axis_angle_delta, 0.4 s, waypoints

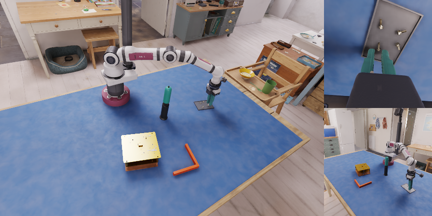R 319 503 30, 0 12 -99, -100 3 0, 13. Camera 864 -286 812, -57 43 -70, 51 85 11

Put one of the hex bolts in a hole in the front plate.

position: -0.1 0.2 -1.4; rotation: 0.52 -0.53 0.67 0.7
